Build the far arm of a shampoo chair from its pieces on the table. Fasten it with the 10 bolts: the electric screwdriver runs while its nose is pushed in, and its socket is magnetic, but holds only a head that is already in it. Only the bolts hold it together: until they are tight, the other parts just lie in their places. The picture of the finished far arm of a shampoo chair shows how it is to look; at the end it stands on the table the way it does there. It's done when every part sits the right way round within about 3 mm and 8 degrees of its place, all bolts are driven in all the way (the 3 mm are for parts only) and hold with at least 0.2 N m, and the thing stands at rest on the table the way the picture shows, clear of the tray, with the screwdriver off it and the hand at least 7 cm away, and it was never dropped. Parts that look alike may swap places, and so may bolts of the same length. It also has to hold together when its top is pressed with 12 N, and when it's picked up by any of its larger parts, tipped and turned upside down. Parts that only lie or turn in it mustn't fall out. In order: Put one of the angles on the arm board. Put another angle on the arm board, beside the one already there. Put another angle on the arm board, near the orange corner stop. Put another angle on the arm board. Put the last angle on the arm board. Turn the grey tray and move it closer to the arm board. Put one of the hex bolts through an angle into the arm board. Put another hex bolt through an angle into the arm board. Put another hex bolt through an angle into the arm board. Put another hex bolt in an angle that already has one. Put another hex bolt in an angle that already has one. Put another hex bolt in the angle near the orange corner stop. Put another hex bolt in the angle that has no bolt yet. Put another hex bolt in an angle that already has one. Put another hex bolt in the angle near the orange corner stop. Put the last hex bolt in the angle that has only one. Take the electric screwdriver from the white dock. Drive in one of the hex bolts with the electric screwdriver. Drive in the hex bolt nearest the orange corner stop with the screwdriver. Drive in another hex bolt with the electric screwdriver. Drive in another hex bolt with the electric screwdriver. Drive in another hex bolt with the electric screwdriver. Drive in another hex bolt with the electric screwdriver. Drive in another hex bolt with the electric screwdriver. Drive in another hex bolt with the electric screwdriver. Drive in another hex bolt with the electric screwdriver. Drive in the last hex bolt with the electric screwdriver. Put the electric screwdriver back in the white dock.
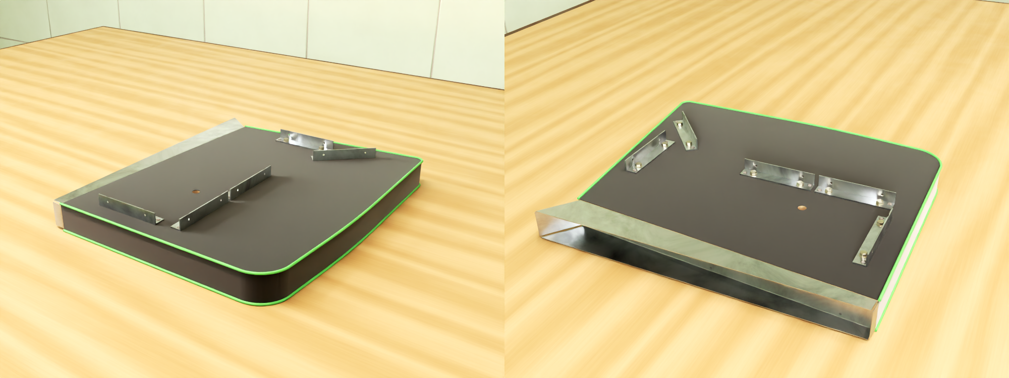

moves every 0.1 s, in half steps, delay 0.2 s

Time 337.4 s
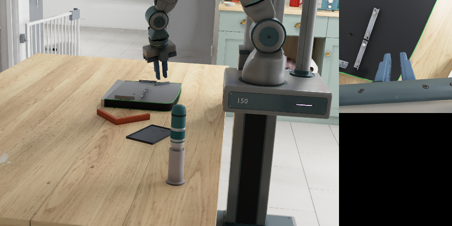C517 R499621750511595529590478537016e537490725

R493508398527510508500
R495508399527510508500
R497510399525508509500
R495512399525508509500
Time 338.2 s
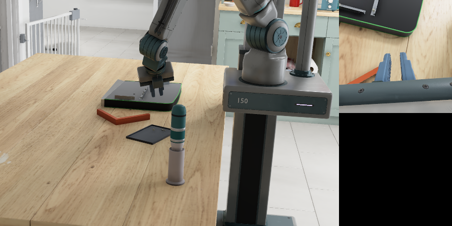C517 R496625706507578562597480515016e533502684

R496526403528512514500e495578415
R497530409529512516500
R499540418531512517500
R501546429529512516500
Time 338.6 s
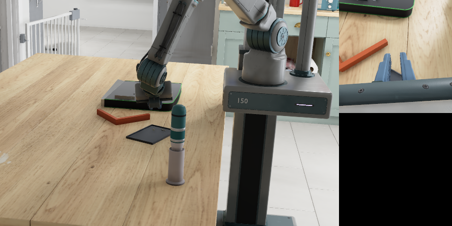C517 R495630685505564577599488503016e532516665

R501540455520510510500
R499528484509504504500
R500514498
R500504500
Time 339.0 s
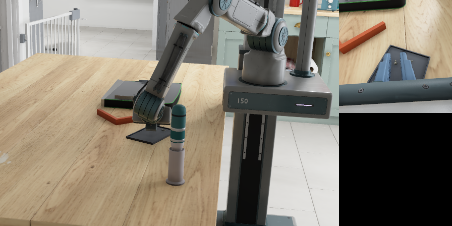C517 R496638672506549587600498494016e533537650

hold
R500500502
hold
hold
hold
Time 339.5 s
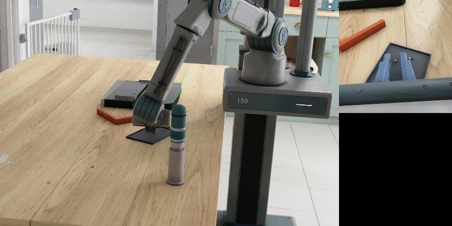C517 R496639672506549587600498494016e532539649

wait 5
R500500500500500500497
R500504502498498502500
R499510504498494502500
R499512504
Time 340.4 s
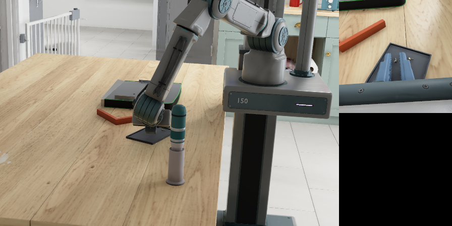C517 R496639672506549587600498494014e532539649

R499512504500496500500
R499510506
R501508506
hold
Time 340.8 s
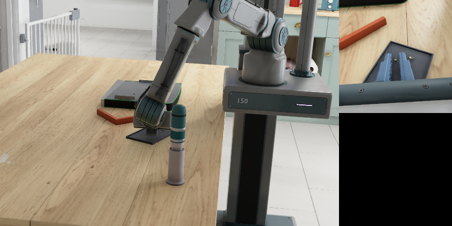C517 R495641673503550587600499497013e533540649

R500504502500500500487
R500504500
hold
hold
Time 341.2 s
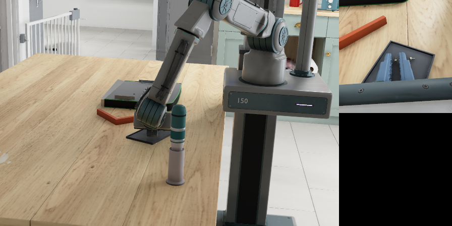C517 R495642674502550587600499498013e532540648

hold
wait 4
Re510502492
hold
hold
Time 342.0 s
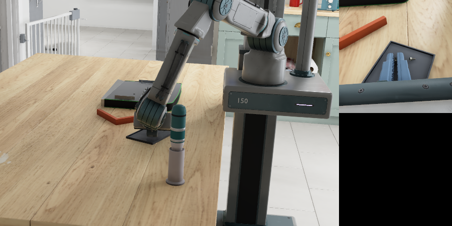C517 R495642674502549587600499498006e532540648

hold
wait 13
R500498500
R500492500
R500482500
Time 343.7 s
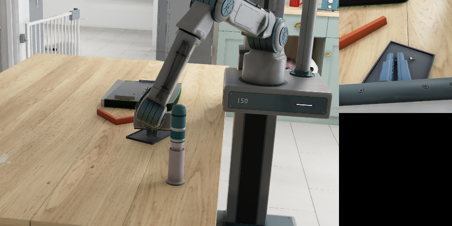C517 R495642674502549587600499498006e534541647

R500474500
R498470502494502499500
R497468505488502499500
R489466514478502497500
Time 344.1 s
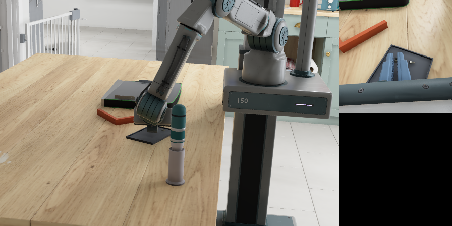C517 R495638674502550586600499498006e535537648

R479462522468502495500
R469462539464504496500
R463464549464504496500
R457468558464504496500
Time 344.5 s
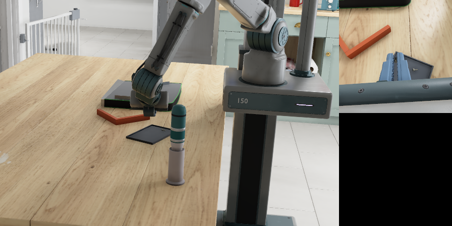C517 R492631678505565575600496497006e534524657

R453472568464504496500
R453478576464504498500
R456482581463504500500
R464488582463506502500
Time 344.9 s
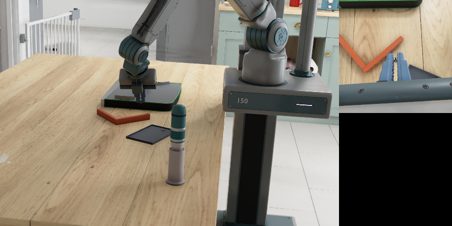C517 R484625690509581558600492495006e530510676

R469492581464506505500
R476498583464504505500
R482500584464504505500
R487506583464504507500
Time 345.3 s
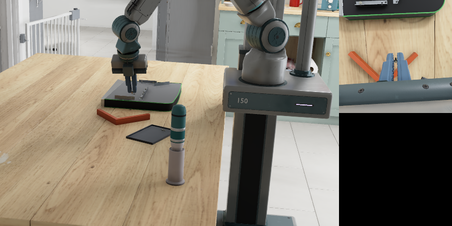C517 R475622710509595530600492494006e527502697

R493510580463504509500
R500516578463504509500
R503520572463502509500
R503534562464502507500
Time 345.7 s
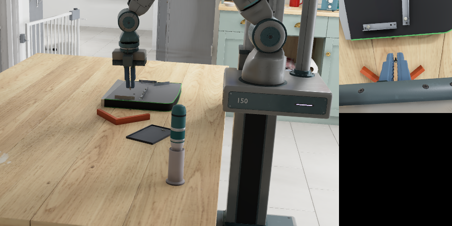C517 R473624727505600504600496492006e526498720

R503542552466502507500
R501538533478502506500
R501526513491502504500
R502514500
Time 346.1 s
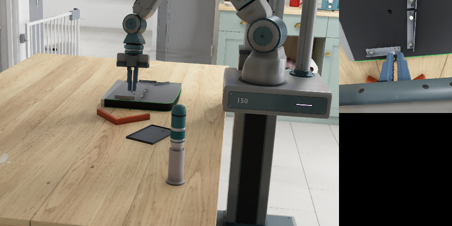C517 R474632740500598479600498491006e526503745

R502504500
hold
hold
hold
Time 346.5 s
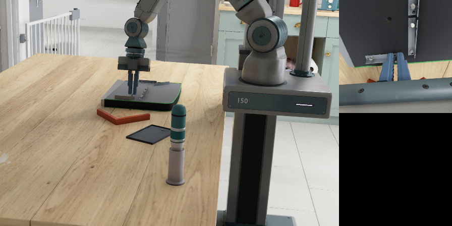C517 R474635741498597477600500491006e525505750

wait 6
R498504500
R496508497502500498500
R498510498
R500508498
R500506500
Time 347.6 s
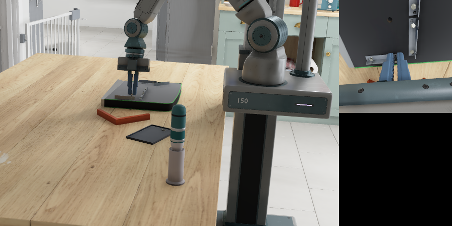C517 R474635741499597477600499491006e524506750

R500506500
R500506500
R500506500
hold
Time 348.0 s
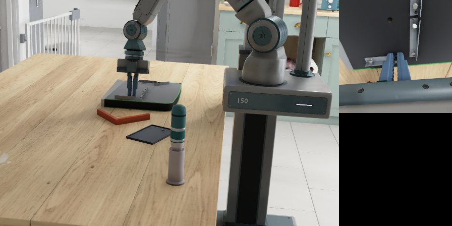C517 R473637740499597478600499491006e523507750

hold
hold
hold
hold
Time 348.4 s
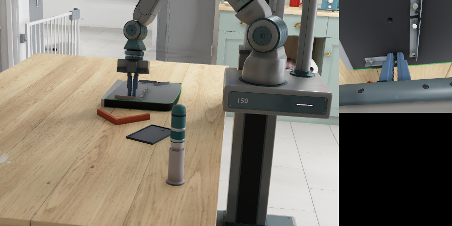C517 R473637740499597477600499491006e523507750

hold
hold
hold
hold
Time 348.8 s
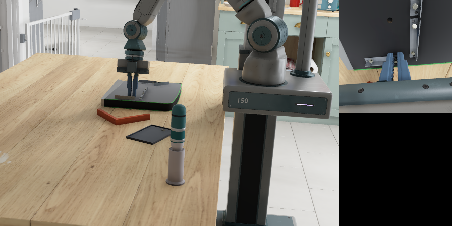C517 R473637740499597477600499491006e523507750

hold
hold
R502502502
R502498502
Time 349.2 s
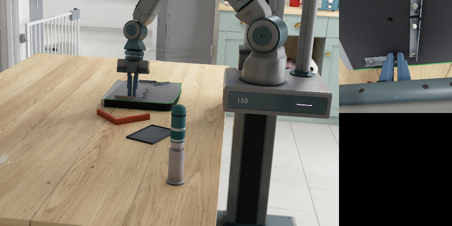C517 R473637740499597477600499491006e523507750

R502496502500500502500
hold
R500500500
R500504500
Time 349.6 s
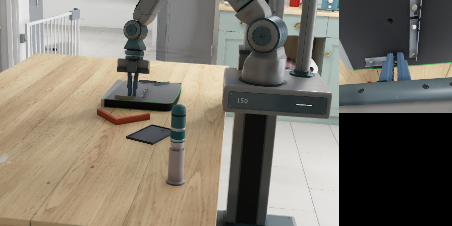C517 R474636741498597478600500491006e524506750

R500506500
R500504500
hold
hold
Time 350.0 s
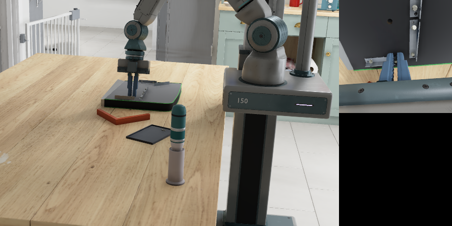C517 R474637741498597477600500491006e524507751

hold
hold
Re500504508
hold
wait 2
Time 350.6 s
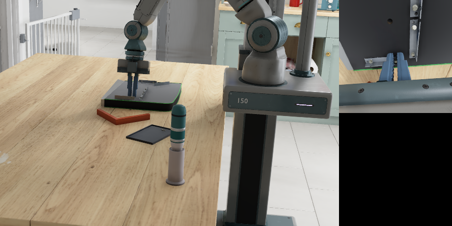C517 R474637741498597477600500491006e524507751

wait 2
R500500500502500500509
R500504500
R500506500
R500504502500500500509
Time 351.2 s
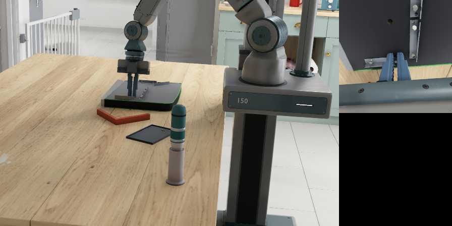C517 R474637741498597478600500491006e524507751

R500500502500500500514
R500500502502500500504
R500500500502500500497
hold
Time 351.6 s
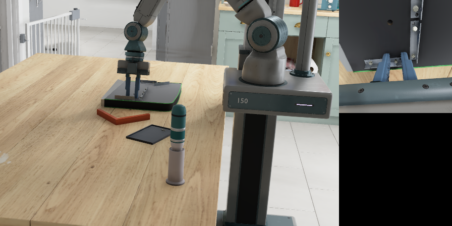C517 R474638741498598478600500491021e523508751

R500500500500500500497
R500496500
R500490498
R502482500500500500497
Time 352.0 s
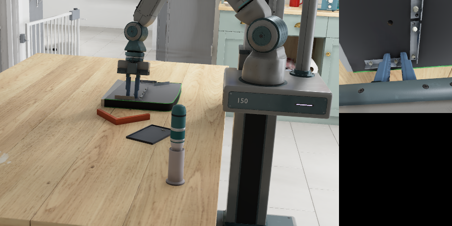C517 R474638741498598479600500491018e523507751

R502478502
R501478504
R499480504
R500488502
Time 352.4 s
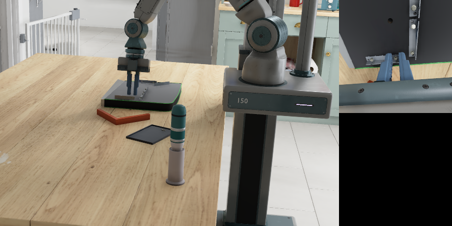C517 R474635741498598479600500491012e525505750

hold
hold
hold
Re502504511
hold
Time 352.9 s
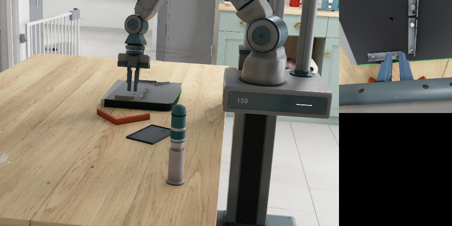C517 R474632742498598479600500491012e527504750

hold
hold
hold
hold
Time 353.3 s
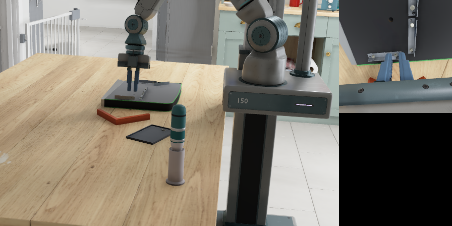C517 R474632742498598479600500491012e527504751

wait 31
R501490496503504496500
R504474493506508493500
R508468481510512490500
R514472470518520483504
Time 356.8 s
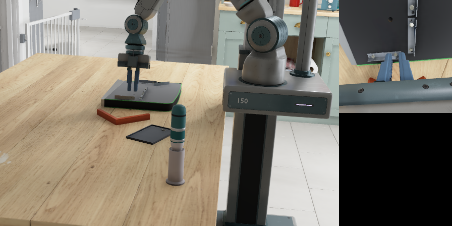C517 R474631742499598479599499490012e527504750

R517478459521524480500
R518484453521524480500
R522488452521524480500
R523492450521524478500
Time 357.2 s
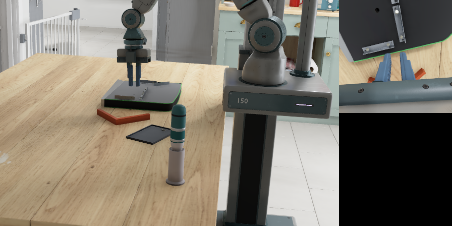C517 R476626737506599488597492479016e527499737

R524496446521524478500
R526498446521524478500
R526500444521524480500
R525502442521524480500
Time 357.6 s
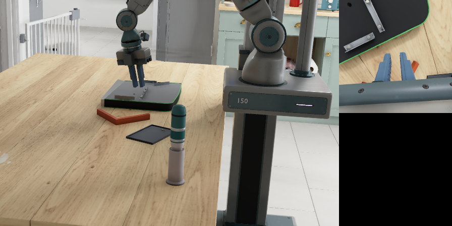C517 R481623724522598503588481457016e525499722

R523504441521524478500
R523504441521524478500
R525506442521526480500
R525506442521526480500
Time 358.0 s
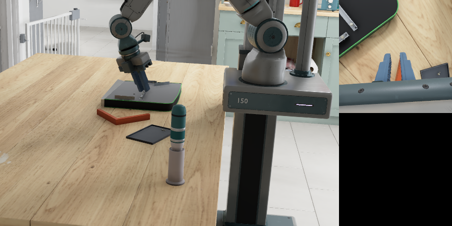C517 R487623712538592512575477439016e521504709

R525510442521524480500
R524512444519524479500
R524516444519524479500
R524518446521524480500
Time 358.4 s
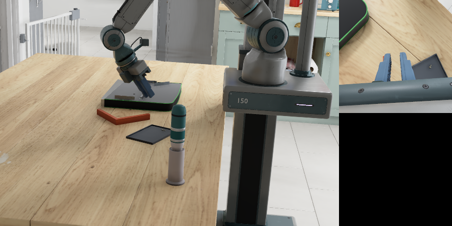C517 R492624699554582517559478422016e516511699

R524522446521524478500
R524522446519526477500
R521524449519526479500
R518526453521524480500
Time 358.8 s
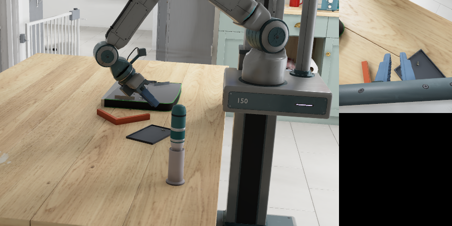C517 R497628687569570518541483410016e511522690

R515532458521524480500
R511538466519524479500
R507534477514518484500
R502526490
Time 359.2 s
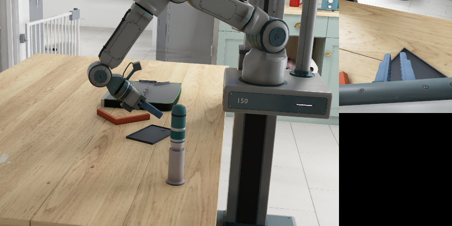C517 R500633677580558515524492403016e506535684

R500514498
R500504500500502500500
hold
hold
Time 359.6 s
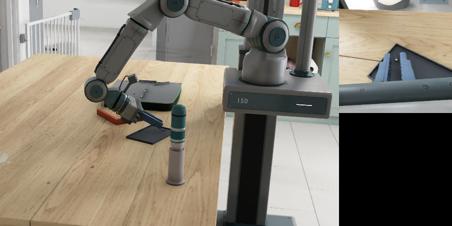C517 R501640673586549511513498401016e503544683

hold
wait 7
R502500500500500500503
R504504499500504502500
R507510497502508502494
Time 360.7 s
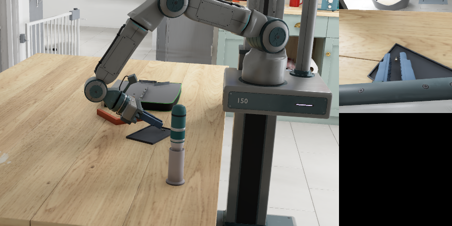C517 R501640673587549510512498401016e503544683

R508512500502508502500
R506510501
R504508501500500500504
R504506501
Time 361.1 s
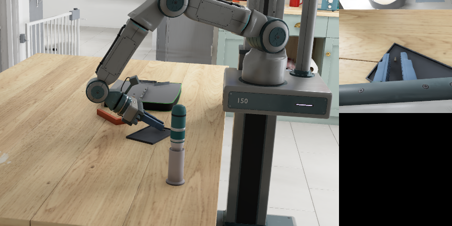C517 R503641673586550507508499400019e503544683

R504504499
R502504500500500500487
hold
hold
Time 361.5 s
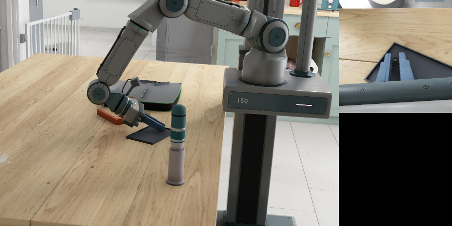C517 R503642673586550507508499400013e503544683

hold
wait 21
R500502500
R500496500
R500488500
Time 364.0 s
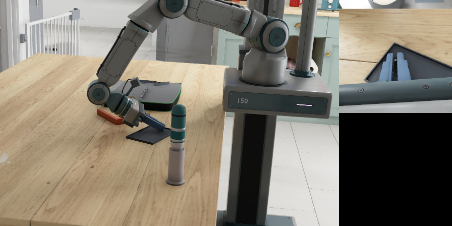C517 R503642673587550507508499400006e503545683

R500478500
R499474504502502502500
R498472510505506503500
R497472522509512508500
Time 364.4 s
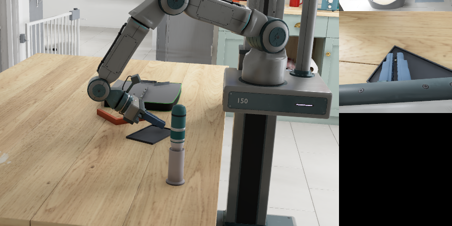C517 R503639673586550507508499400006e503542683

R494474540514520513500
R489476553517526518500
R486480565519528518500
R487482571519526518500
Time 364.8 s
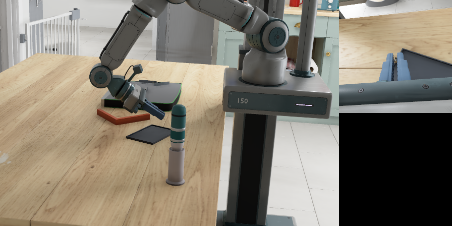C517 R502634679583557501496507400006e506534686

R486482577519526518500
R483484582519526518500
R482486586519526518500
R482488586521526519500
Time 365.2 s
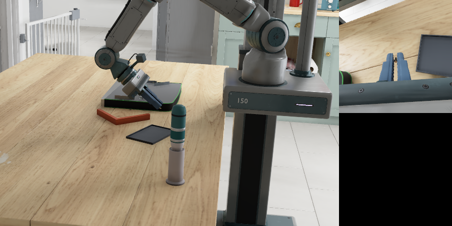C517 R499630695573568493474519405006e509523693

R484490587521526519500
R483492588519526518500
R484492593519528518500
R482492594521528519500
